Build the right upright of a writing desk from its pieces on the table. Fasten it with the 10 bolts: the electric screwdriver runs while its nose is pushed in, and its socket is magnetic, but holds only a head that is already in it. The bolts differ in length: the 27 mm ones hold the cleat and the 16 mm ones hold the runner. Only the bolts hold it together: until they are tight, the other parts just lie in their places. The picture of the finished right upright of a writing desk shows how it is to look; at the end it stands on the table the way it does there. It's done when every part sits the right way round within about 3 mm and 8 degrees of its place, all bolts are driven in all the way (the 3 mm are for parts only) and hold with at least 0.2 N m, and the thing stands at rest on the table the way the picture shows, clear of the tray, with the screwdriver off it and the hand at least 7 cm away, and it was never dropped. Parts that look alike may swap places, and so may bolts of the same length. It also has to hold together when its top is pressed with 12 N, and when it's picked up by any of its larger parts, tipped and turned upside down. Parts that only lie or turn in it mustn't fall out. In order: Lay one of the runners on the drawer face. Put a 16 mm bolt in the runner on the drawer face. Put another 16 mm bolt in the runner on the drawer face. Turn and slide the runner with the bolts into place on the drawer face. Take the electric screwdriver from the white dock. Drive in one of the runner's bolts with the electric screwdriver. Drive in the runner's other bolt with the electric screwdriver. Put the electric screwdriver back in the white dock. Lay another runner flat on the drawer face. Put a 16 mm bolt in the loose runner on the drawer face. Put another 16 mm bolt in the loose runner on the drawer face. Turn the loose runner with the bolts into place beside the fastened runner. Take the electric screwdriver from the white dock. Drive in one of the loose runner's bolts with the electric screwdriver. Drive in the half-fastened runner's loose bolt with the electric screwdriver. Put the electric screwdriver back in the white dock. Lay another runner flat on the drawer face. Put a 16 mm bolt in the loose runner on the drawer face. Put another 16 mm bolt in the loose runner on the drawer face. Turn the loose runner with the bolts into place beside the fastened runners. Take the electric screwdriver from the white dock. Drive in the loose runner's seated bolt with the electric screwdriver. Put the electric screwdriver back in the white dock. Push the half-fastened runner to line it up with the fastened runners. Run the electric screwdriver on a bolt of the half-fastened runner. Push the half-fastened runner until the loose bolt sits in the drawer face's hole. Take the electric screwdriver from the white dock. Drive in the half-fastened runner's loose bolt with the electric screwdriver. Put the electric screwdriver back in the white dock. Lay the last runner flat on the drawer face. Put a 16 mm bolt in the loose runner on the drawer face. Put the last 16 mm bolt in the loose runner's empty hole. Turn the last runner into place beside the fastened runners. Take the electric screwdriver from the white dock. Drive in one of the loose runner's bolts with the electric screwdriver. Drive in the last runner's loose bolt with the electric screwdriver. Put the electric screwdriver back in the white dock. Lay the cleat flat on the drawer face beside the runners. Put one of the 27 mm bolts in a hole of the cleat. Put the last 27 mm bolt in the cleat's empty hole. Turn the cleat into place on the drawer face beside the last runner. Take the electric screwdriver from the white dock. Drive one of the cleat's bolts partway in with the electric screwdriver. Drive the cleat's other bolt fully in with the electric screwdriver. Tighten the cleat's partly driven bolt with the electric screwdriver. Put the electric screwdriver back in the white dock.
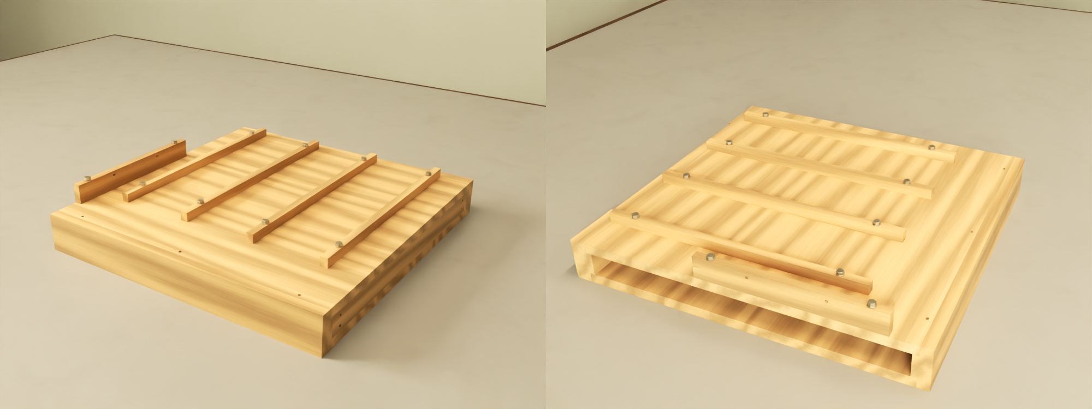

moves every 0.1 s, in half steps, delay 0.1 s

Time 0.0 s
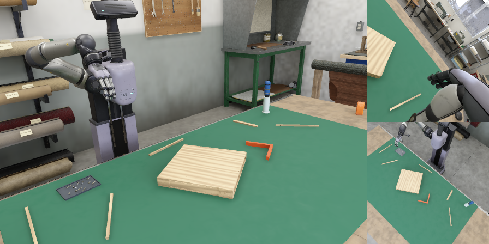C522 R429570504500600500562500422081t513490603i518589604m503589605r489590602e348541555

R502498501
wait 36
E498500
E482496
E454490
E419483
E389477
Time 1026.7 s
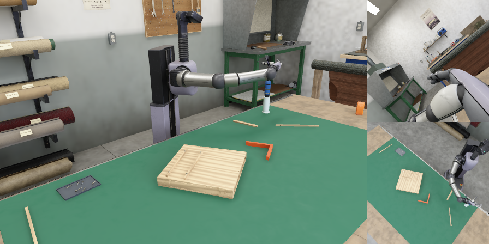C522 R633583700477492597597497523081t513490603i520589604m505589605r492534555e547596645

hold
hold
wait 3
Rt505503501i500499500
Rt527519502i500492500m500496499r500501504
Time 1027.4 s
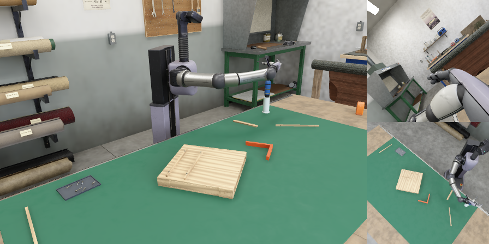C522 R633583701477492597597497523081t513490603i520589604m505589605r492534555e547596645

Rt547546491i499484494m499490495r499505514
Rt543569474i500481486m499485492r498517526
Rt517572464i500487486m499488491r497526527
Rt498549472i500496489r498523517
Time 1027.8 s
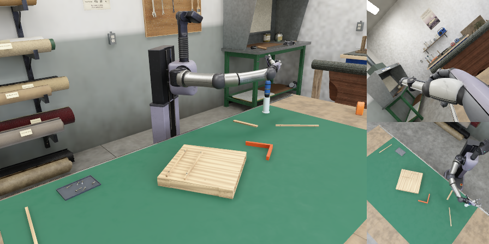C522 R633583701477492597597497523018t564541591i519569596m504576599r490542575e547596645

Rt491525484m500496496r499515508
Rt494510492i500501498r500510504
Rt496505497
Rr500504501
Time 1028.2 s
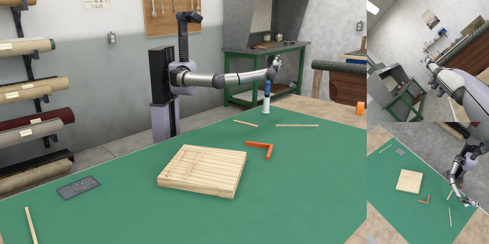C522 R633583701477492597597497523000t556579567i519567588m504571594r489564589e547596645

hold
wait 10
R499500502
R499520506
R497546512
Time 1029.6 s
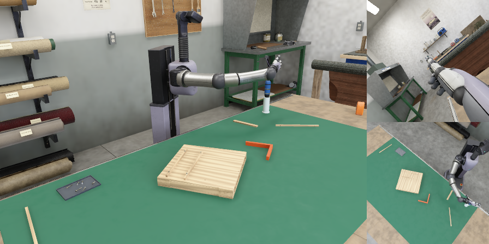C522 R633583701477492597597497523000t554580567i519567588m504571594r489566589e547596645

R497578514
R498600513
R497608512
R495604511
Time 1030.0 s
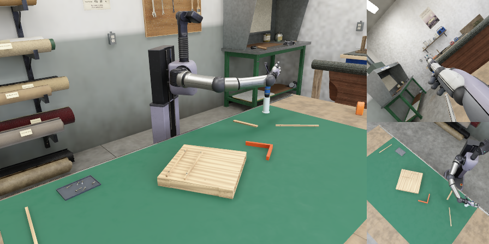C522 R633595703477492597597497523000t554580567i519567588m504571594r489566589e547601645

R493594510
R494580508
R492566507
R486552506
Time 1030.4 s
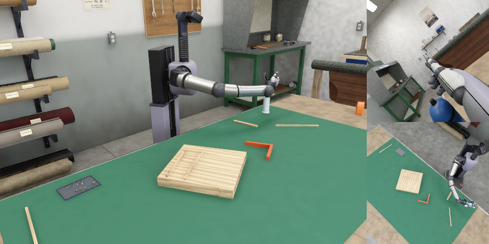C522 R633610704477492597597497523000t554580567i519567588m504571594r489566589e547609646

R478538505
R471524504
R468512502
R469504500
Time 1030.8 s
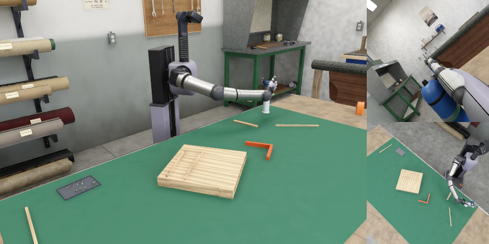C522 R629616704477492597597497523000t554580567i519567588m504571594r489566589e545613645

R471500499
R476500499
R480500499500498500500
R483500498
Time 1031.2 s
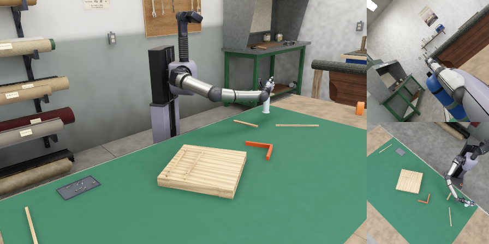C522 R625617704477492597597497523000t554580567i519567588m504571594r489566589e541614640

R487500498
hold
hold
hold
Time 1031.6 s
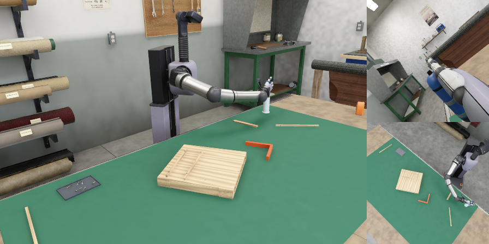C522 R623617704476492597597497524000t554580567i519567588m504571594r489566589e540614639

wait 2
Rr500499500
Ri500489494m500488493
hold
Ri500501500m500489493
R500498504m500490492
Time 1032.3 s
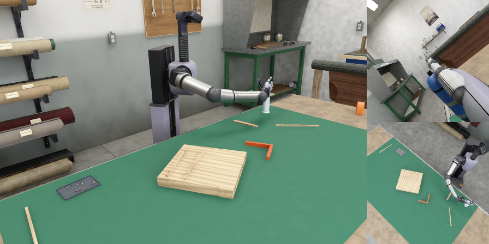C522 R623617704476492597597497524000t554580567i519560584m504561589r489565589e540614639

R502498505m500491491
R503498508i500497498m500498499r500495496
R503498508i500495497m500498498r500494496
R505498509i500494497m500497497r500494496
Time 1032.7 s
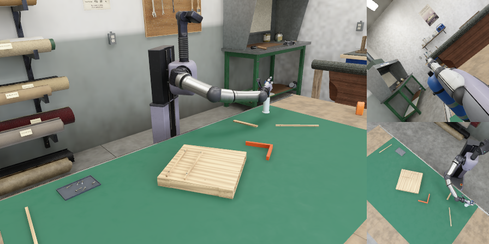C522 R624617704476492597597497524000t555580567i519565587m504553583r489564588e540614639

Ri500494497r501495497
Ri500494496m500496495r501494496
Ri499494496m500496495r501494496
Ri499494496m500496495r500494496
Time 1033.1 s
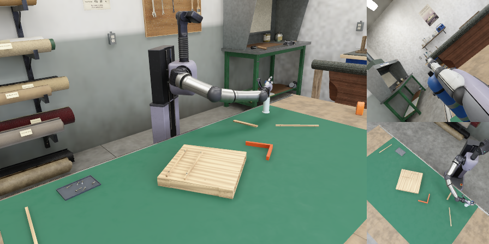C522 R624617705476492597597497524000t555580567i519557583m504552581r490557583e541614640

R499500502
Ri500496496m500497496r500497497
Ri500496496m500497496r500497497
Rr500497497
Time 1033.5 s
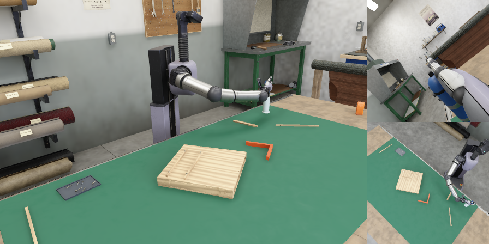C522 R624617705476492597597497524000t556580567i518554581m505549580r490551579e541614640

Ri500496497m499497496r500497497
Rm499497496
hold
Rr500498498
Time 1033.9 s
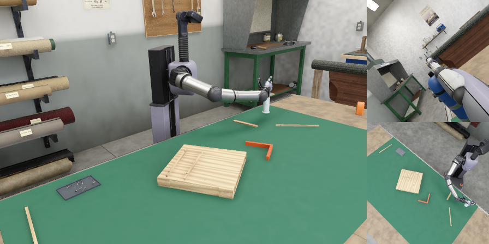C522 R624617705476492597597496524000t556580567i519552580m505547579r490549578e541614640

Rm500498497
Ri500498498
hold
hold
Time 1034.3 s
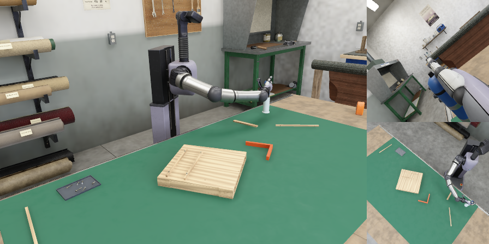C522 R624617705476492597597496524000t556580567i519552580m504546579r490549578e541614640

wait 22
R498490499
R499476497
R498450499e496480489
R496424503
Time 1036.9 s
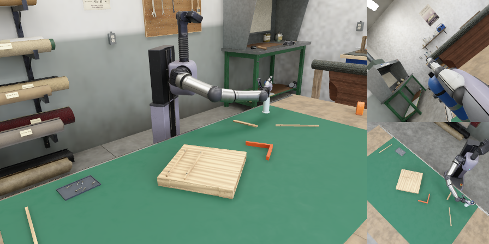C522 R625616705476492597597497524000t556580567i519552580m504546579r489549578e541614640

R496406505
R499400506r500499499
R501400503
R501400503
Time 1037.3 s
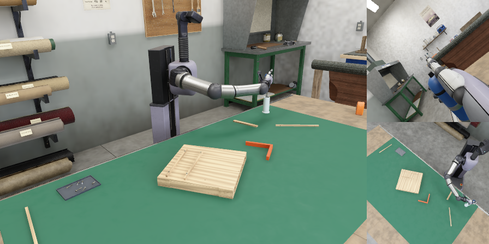C522 R624604705476491597597497524000t556580567i519551580m504545578r489548577e541608638

R499408502
R497420501r501499498
R497442501
hold
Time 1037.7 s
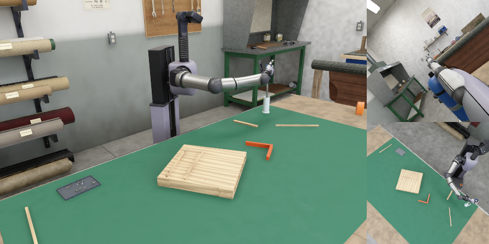C522 R625590705476492597597497524000t556580567i519551580m504545578r489548577e541600637

Ri500498498m500499497
hold
hold
Rr500499499
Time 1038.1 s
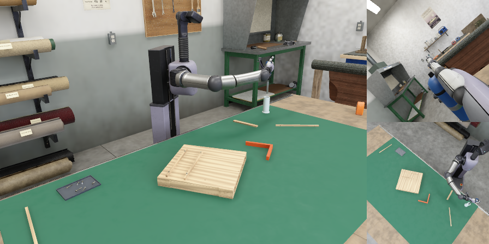C522 R625586705476492597597497524000t556580567i519551580m504545578r490547577e541598637

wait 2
Rr500499498
hold
Ri500498498
hold
Rm500499497
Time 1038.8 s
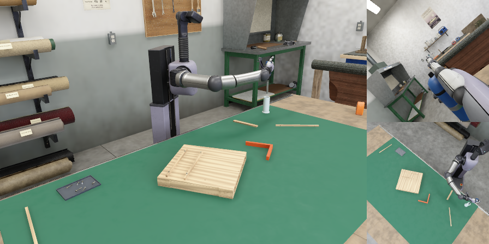C522 R625586705476492597597497524000t556580567i519551580m504545578r491547577e541598637

hold
Rr499499498
hold
hold
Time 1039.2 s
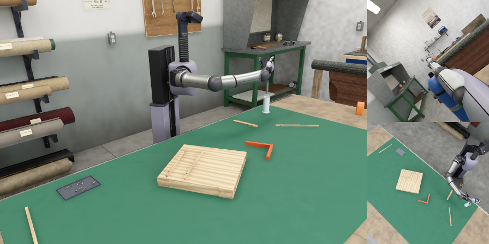C522 R625586705476491597597497524000t556580567i519550580m504545578r490547577e541598637

hold
Rm500499497
hold
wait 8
E491500
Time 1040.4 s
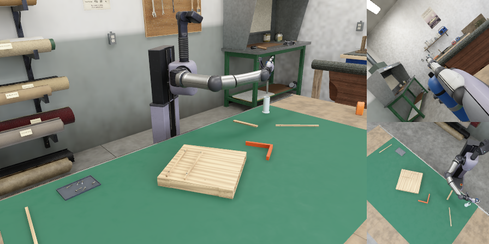C522 R625586705476492597597497524000t556580567i519550580m504544578r489546577e541598637

E468502
E436504
E403506
R499496502498500499500 E376507
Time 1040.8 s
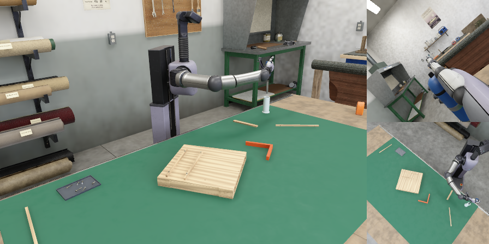C522 R625586705476492597597497524000t556580567i519550580m504544578r489546577e541598637

E358508
E351509
E356509
R497498503 E373508
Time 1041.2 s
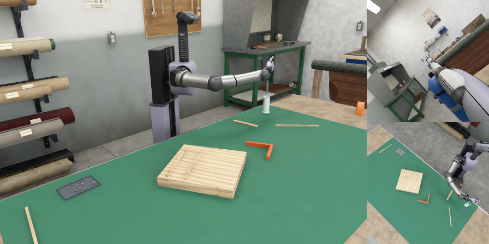C522 R625586705476492597597497524000t556580567i519550580m504544578r489546577e541597637

E400506
E434504
hold
hold
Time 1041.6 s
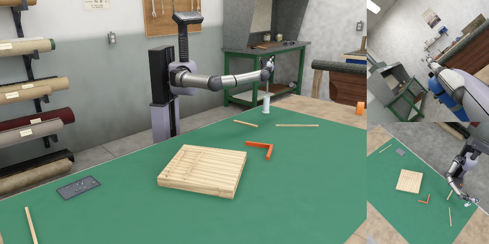C522 R625586705476492597597497524000t556580567i519550580m504544578r489546577e541597637

hold
hold
hold
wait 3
B498495500
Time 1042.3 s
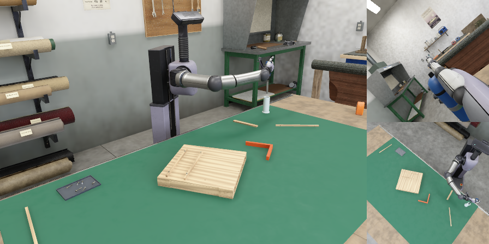C522 R625586705476492597597497524000t556580567i519550580m504544578r489546577e541598637

B494488500
B491479500
B487472500
B484464500
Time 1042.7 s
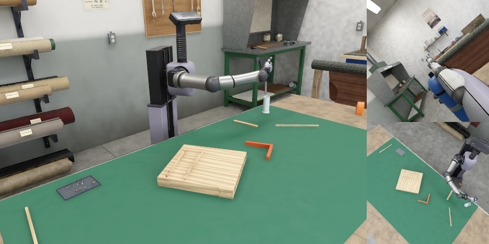C522 R620586701476492597597497524000t556580567i519550580m504544578r489546577e537597633

B481458500
B479452500
B476447500
B474443500
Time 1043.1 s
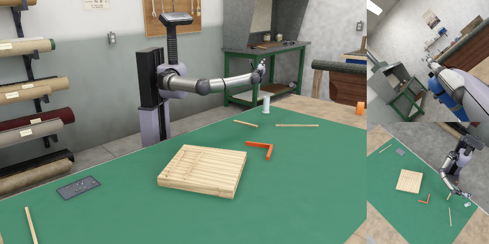C522 R605586686476492597597497524000t556580567i519550580m504544578r489546577e523597620

B473440500
B472437500
B471436500
B471436500
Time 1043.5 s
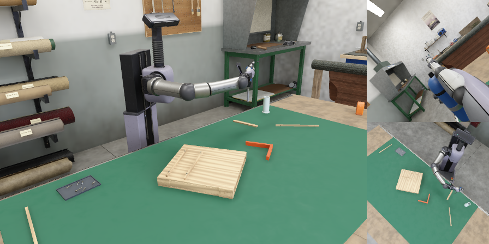C522 R584586665476492597597497524000t556580567i519550580m504544578r489546577e503597600

B472438500
B473440501
B474443501
B476446500
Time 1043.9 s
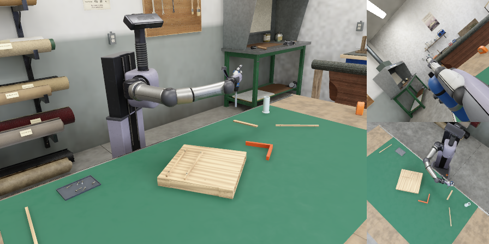C522 R563586645476492597597497524000t556580567i519550580m504544578r489546577e482598579

B478451500
B481457500
B484464500
B487472500
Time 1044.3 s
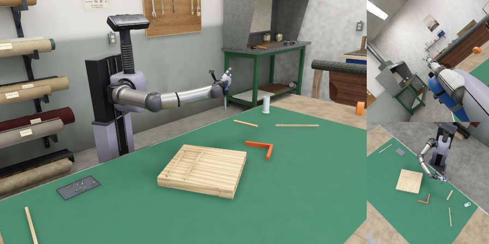C522 R547586629476492597597497524000t556580567i519550580m504544578r489546577e465598563

B490479500
B494487500
hold
R501498504
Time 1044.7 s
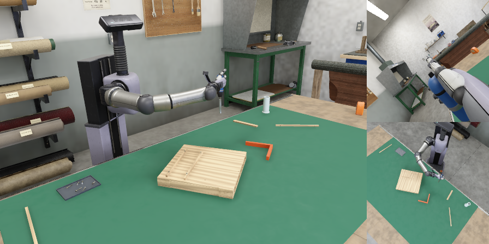C522 R540585623476492597597497524000t556580567i519550580m504544578r489546577e457597556

hold
hold
hold
hold
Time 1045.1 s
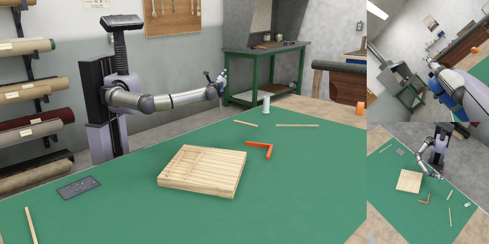C522 R541586624476492597597497524000t556580567i519550580m504544578r489546577e457597556

hold
hold
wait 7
R496498496499502499500
R488498476500508500500
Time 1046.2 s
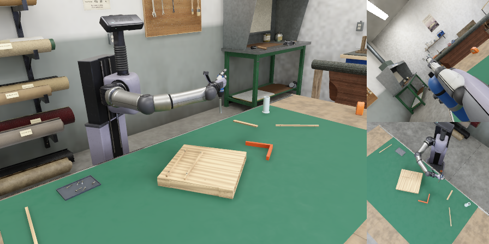C522 R541586624476492597597497524000t556580567i519550580m504544578r489546577e457597555

R479496448500514500500
R468496414500522500500
R459494390501530499500
R452494374501534499500
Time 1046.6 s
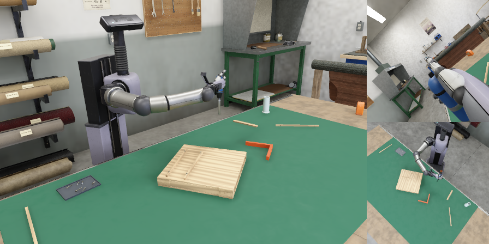C522 R539586617482491598598497518000t556580567i519550580m504544578r489546577e452598550

R450494371501534499500
R448494370501534499500
R450496371501536499500
R450498371501536499500m500499497
